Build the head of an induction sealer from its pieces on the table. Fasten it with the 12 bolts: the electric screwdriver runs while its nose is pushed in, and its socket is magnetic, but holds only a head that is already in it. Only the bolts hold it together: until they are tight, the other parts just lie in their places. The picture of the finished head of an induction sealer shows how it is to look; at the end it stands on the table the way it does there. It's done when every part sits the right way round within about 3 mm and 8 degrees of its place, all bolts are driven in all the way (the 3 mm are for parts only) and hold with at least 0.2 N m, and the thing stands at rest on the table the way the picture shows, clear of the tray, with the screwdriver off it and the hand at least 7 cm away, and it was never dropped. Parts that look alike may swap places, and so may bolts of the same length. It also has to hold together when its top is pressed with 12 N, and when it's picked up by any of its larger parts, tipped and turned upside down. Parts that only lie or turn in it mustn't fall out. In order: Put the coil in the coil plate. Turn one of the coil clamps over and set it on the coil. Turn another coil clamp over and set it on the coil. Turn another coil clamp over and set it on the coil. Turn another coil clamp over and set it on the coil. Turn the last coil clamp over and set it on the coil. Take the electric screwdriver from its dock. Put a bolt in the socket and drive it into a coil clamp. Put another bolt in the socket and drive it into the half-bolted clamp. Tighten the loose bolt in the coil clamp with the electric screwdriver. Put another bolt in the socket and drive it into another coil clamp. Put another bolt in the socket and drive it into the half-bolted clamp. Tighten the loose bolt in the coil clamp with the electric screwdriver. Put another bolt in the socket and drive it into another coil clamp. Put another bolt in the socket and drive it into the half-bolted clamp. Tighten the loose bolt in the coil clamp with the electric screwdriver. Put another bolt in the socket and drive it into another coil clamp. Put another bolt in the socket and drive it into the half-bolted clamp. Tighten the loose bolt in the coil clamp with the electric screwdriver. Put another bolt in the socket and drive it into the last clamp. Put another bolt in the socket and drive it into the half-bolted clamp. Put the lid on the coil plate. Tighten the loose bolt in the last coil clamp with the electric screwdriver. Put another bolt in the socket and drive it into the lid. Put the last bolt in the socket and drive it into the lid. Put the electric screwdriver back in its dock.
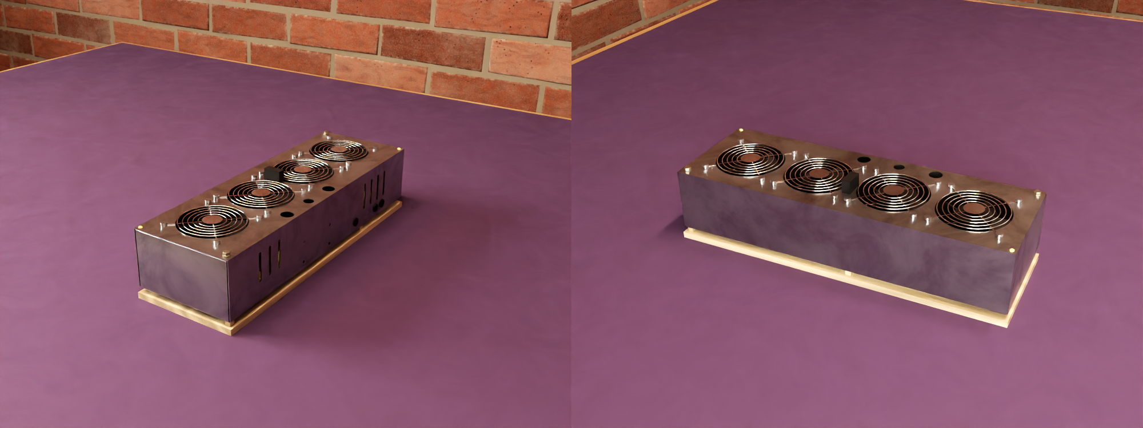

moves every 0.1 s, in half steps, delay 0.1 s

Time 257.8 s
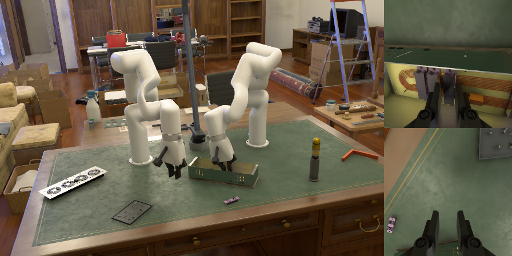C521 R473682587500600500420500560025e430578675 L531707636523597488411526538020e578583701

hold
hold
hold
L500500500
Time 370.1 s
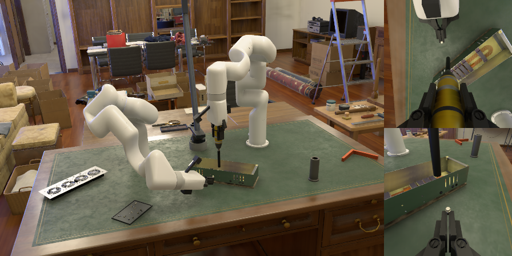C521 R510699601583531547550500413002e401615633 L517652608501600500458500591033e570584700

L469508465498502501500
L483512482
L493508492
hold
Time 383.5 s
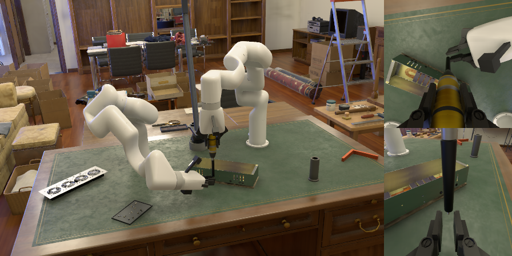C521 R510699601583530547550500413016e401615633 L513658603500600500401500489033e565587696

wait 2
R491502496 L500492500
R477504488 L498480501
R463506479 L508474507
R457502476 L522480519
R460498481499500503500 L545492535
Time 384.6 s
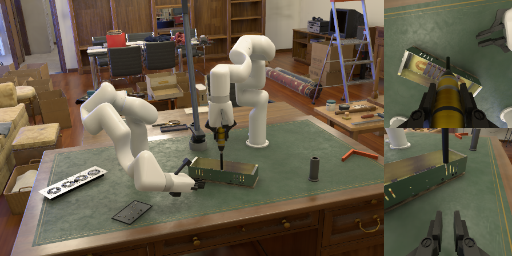C521 R496699595580540545550499413011e399608638 L527654614500600499401500489033e574579713

R397508464468500550500 L567530554
R391506461466498554500 L549552539
R387506463465498556500 L524558519
R390504463465496556500 L506550506502500499500
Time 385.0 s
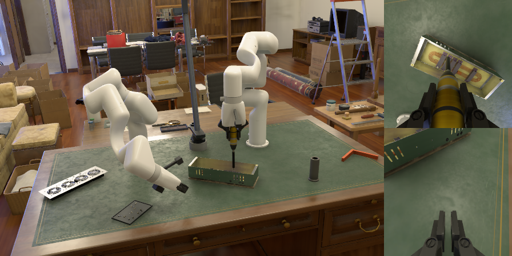C521 R475701587560573533551497414008e405593649 L538662624500600500401500489033e577576721

R389504462466496558500 L501538502
R384506462466498558500 L500522500
R387502463466498558500
R388500464466496558500
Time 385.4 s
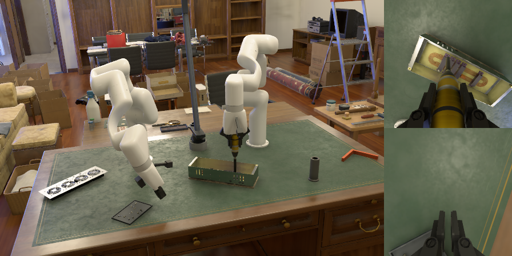C521 R452702580526596513553497415008e413585659 L539669625501600500401501489033e577577719

R392498462466496558500
R403498467469496552500
R418500473474498544500
R441506481480498534500
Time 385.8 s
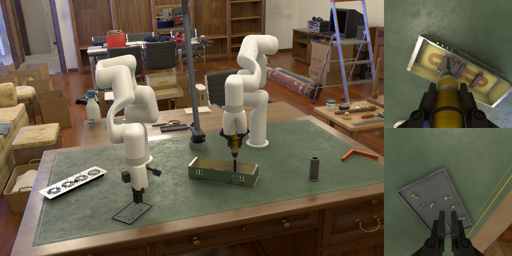C521 R431701572489599491556499417008e418583663 L539669625501600500401501489033e577577719

R466516489488498520500
R486516496494498510500
hold
R502502499
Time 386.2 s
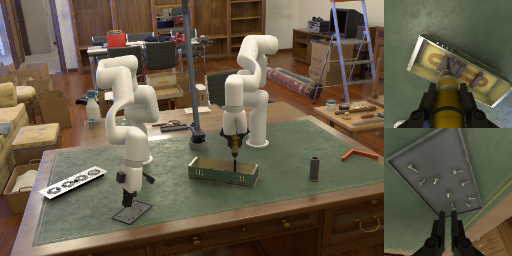C521 R424703570477596484557500418008e418583662 L539669625501600500401501489033e577577719

hold
hold
hold
hold
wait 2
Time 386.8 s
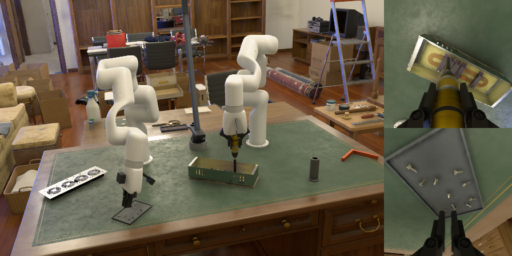C521 R424704570476596483557500418008e419583661 L539669625501600500401501489033e577577719

hold
hold
hold
hold
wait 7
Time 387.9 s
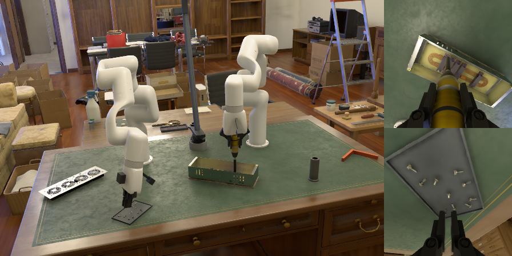C521 R424704570476596483557500418008e419583661 L539669625501600500401501489033e577577719

hold
hold
hold
hold
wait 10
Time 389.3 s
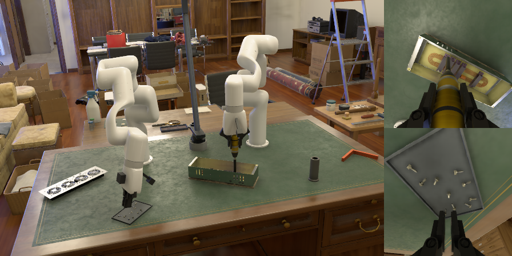C521 R424704570476596483557500418008e419583661 L539669625501600500401501489033e577577719

hold
hold
hold
hold
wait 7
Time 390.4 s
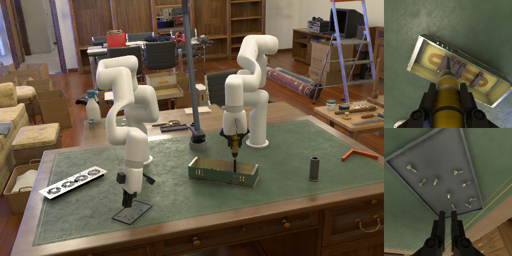C521 R424704570476596483557500418008e419583661 L539669625501600500401501489033e577577719

hold
hold
hold
hold
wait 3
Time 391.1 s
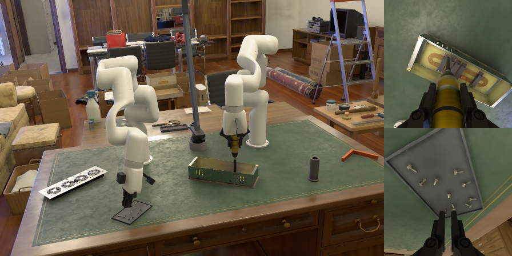C521 R424704570476596483557500418008e419583661 L539669625501600500401501489033e577577719

hold
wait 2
R499508498 L503502501
R498520497 L503506501
R496532497 L505512502
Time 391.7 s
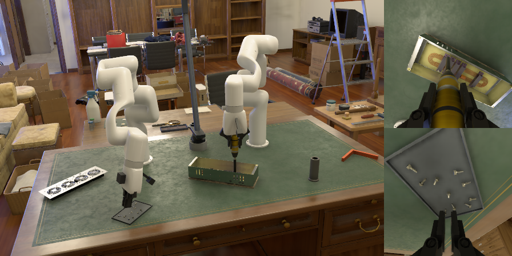C521 R424704570476596483557500418008e418584660 L539669625501600500401501489033e577577719

R498532497 L503512501
R501526497 L502512499
R501516497 L497508499
R502510499 L500506500
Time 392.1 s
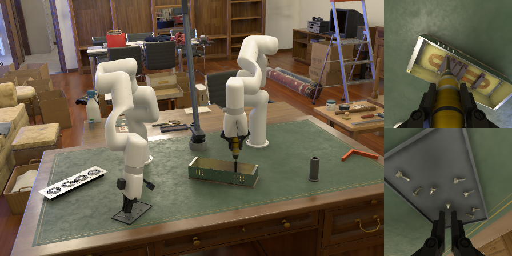C521 R424711570476596484557500418008e418586656 L539672625501600500401501489033e577577718

R502506499
R501506502
R500504500
R500504500 L499498498
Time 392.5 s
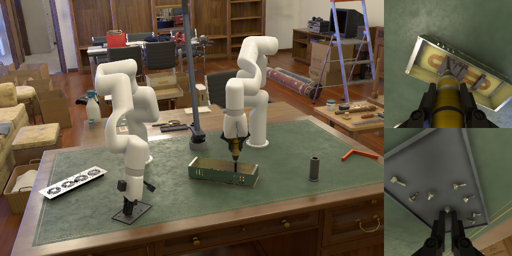C521 R424712569476596483557500418008e418587655 L539673625501600500401501489033e577577718

R498506501 L497498499
hold
L500500500
L500502500
L502504499
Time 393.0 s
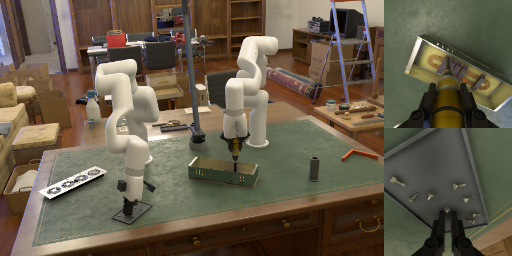C521 R424712569476596483557500418008e418587655 L539673625501600500401501489033e577577718

L503504501
L504502503
L502502503
hold
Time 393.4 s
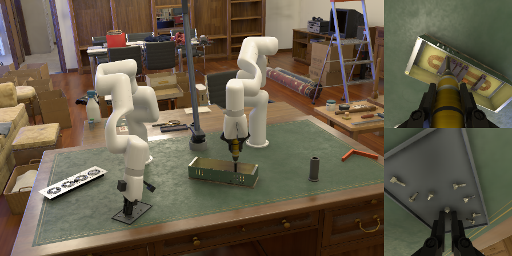C521 R424712569477596483557500418008e418587655 L540674625500600500401500489033e577577718

L498500501
hold
L499500498
hold
L502500499
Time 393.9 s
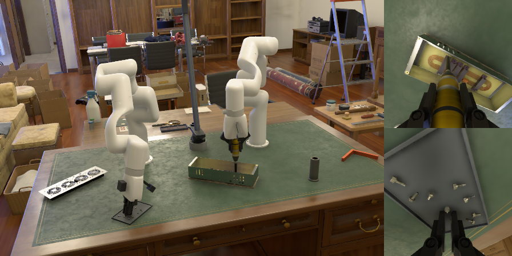C521 R424712569477596483557500418008e418587655 L539674625501600500401501489033e577577718

L502502503
hold
L497502502
L497502499
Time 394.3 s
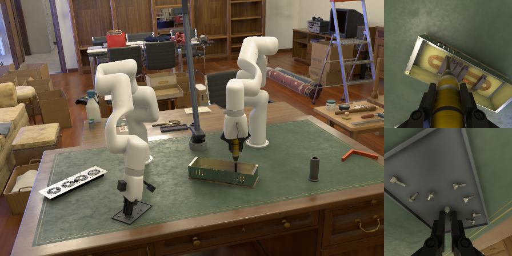C521 R424712569477596483557500418008e418587655 L540674625500600500401500489033e577577718

L499502498
hold
L503502501
hold
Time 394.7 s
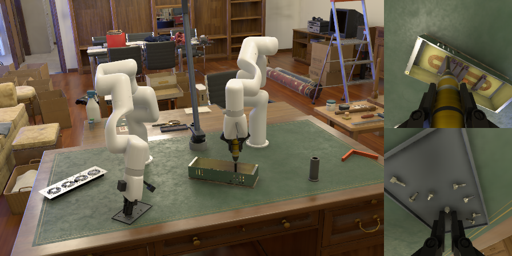C521 R424712569477596483557500418008e418587655 L539674625501600500401501489033e577577718

L501504502
hold
hold
hold
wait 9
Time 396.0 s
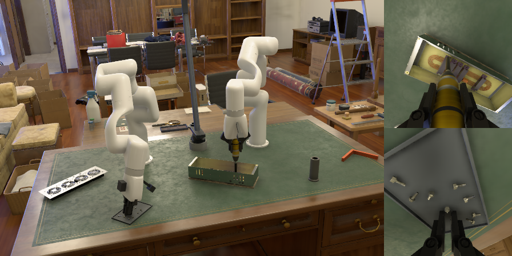C521 R424712569477596483557500418008e418587655 L540674625501600500401501489033e577577718

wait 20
R498506501500500500495
L501508502
L499510503
R500506500500500500494 L499512503
L499512503
R500506500 L501512502
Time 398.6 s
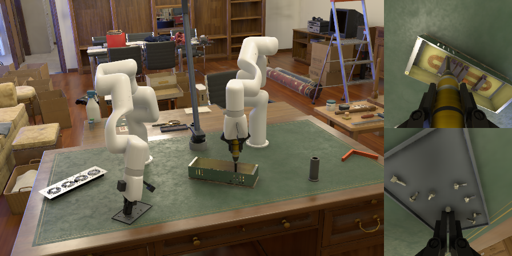C521 R424712569477596483557500418002e418587655 L539674625501600500401501489033e577577718

L502512503
hold
hold
hold
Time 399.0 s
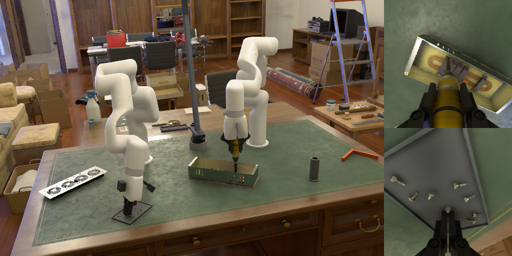C521 R424712569477596483557500418002e418587655 L540675625501600500401501489033e577577718

L501512502
hold
hold
L502512503
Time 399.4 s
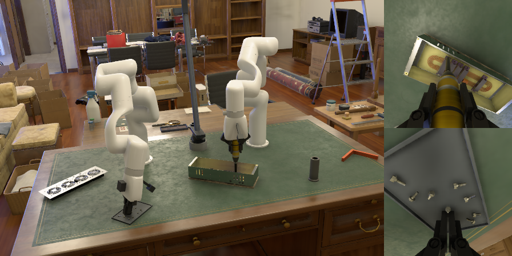C521 R424712569477596483557500418002e418587655 L540675625501600500401501489033e577577718

hold
hold
hold
hold
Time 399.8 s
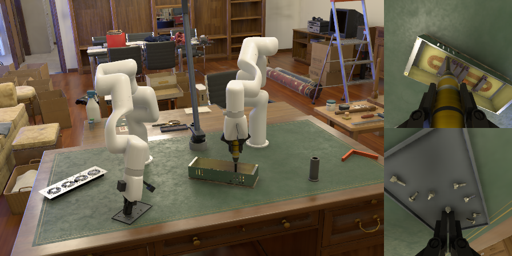C521 R424712569477596483557500418002e418587655 L540675625500600500401500489033e577577718

hold
hold
L499512503
hold
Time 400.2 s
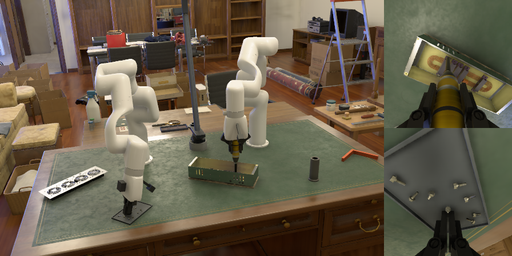C521 R424712569477596483557500418002e418587655 L540675625500600500401500489033e577577718

L499512503
hold
hold
L502512503
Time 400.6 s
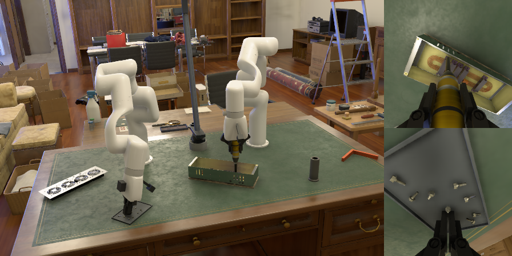C521 R424712569477596483557500418002e418587655 L539675625501600500401501489033e577577718

hold
hold
hold
hold
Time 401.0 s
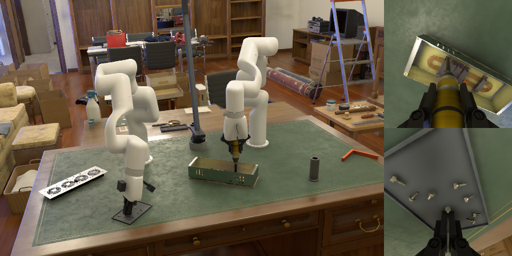C521 R424712569477596483557500418002e418587655 L540676625501600500401500489033e577577718

hold
hold
hold
hold
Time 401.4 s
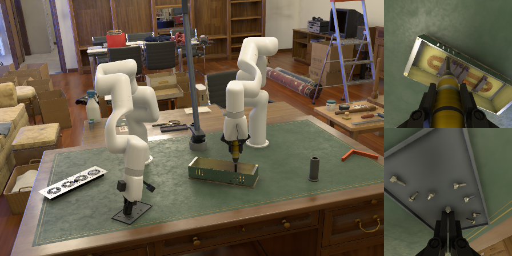C521 R424712569477596483557500418002e418587655 L540676625500600500401500488033e577577718

hold
hold
hold
hold
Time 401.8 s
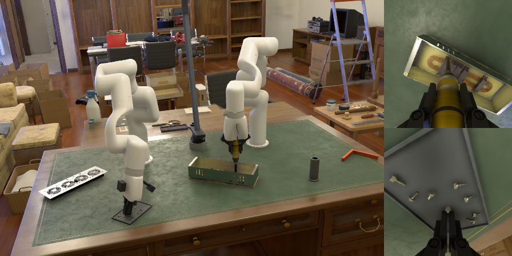C521 R424712569477596483557500418002e418587655 L540676625500600500401500489033e577577718

hold
hold
hold
hold
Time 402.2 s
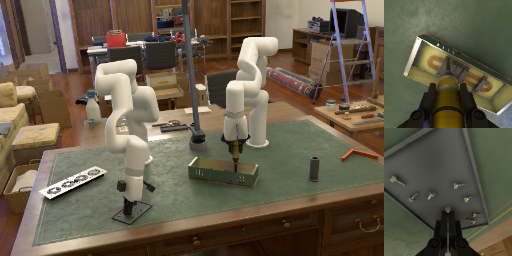C521 R424712569477596483557500418002e418587655 L540676625500600500401500489033e577577718

hold
hold
hold
hold
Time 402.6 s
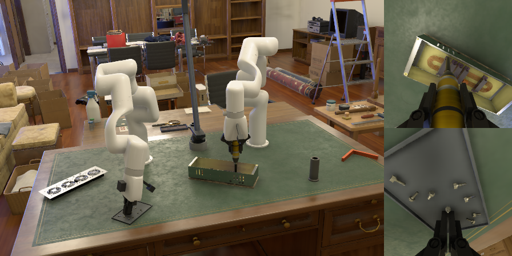C521 R424712569477596483557500418002e418587655 L540676625500600500401500489033e577577718

hold
hold
hold
hold
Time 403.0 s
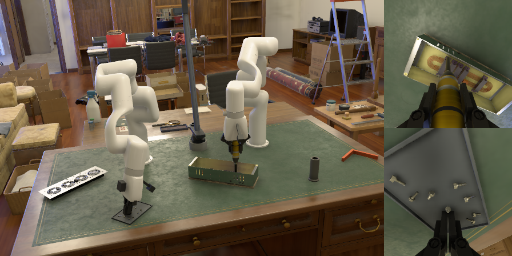C521 R424712569477596483557500418002e418587655 L540676625500600500401500489033e577577718

hold
hold
hold
hold
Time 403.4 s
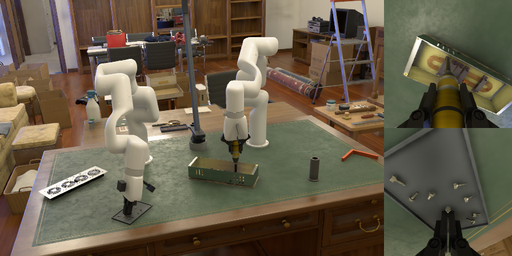C521 R424712569477596483557500418002e418587655 L540676625500600500401500489033e577577718

hold
hold
hold
hold
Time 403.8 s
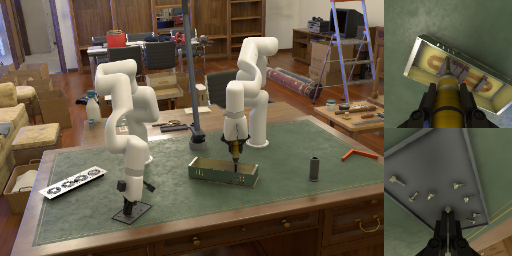C521 R424712569477596483557500418002e418587655 L540676625500600500401500489033e577577718

hold
hold
hold
hold
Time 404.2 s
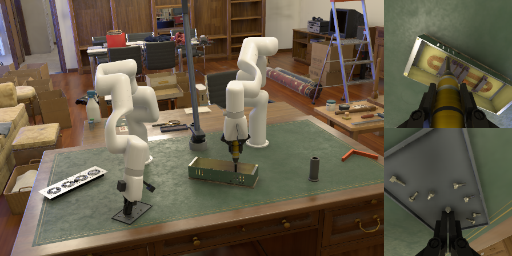C521 R424712569477596483557500418002e418587655 L540676625500600500401500489033e577577718

hold
hold
hold
hold
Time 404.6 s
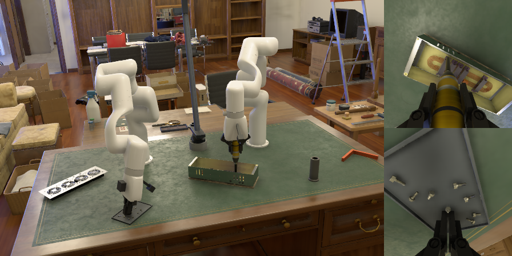C521 R424712569477596483557500418002e418587655 L540676625500600500401500489033e577577718

hold
hold
R501496502 L499506503
R505482504502500499500 L499502503
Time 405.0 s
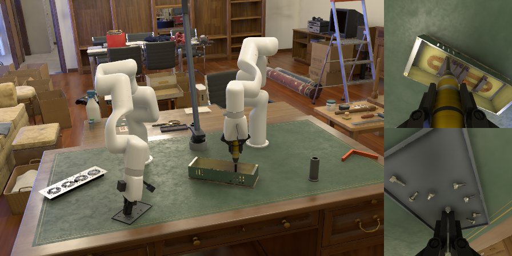C521 R424712569477596483557500418002e418587656 L540676625500600500401500489033e577577718

R525464509506502490500 L498500501500498500500
R553450516513502479500 L499498498500494500500
R582458527521502468500 L499496498500492500500
R598470532525502458500 L498496497500494500500
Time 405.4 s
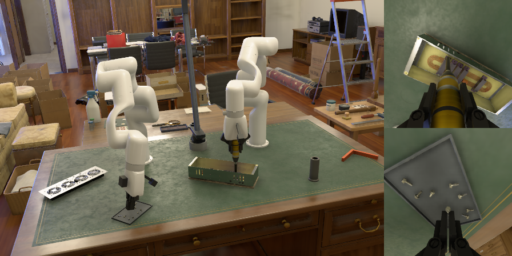C521 R431704572486598489556499417002e418584661 L539675625501600500401501486033e577577718

R610484537526502453500 L498494497500496500500
R612490536528504452500 L498490497
R616498543530502451500
R613498542530502451500e470522467
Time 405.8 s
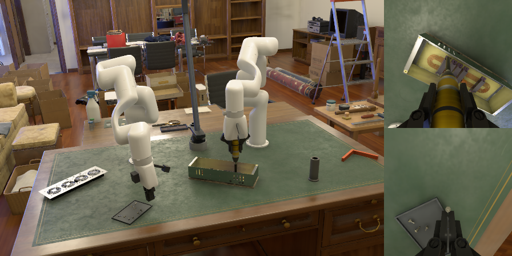C521 R453701579516598507554497416002e415585659 L539675625501600500401501484033e576577718

R611500543530502451500
R611498538530504451500
R610496537530504451500 L502498499
R607498539531502453500
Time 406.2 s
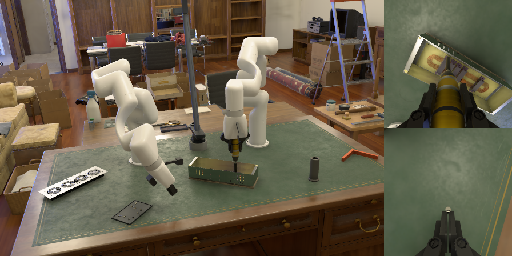C521 R475701588547585525551497414002e409591651 L539674625501600500401501484033e577577718

R604498542531502453500
R604496542529502454500
R597494537526502460500
R587494532520502470500
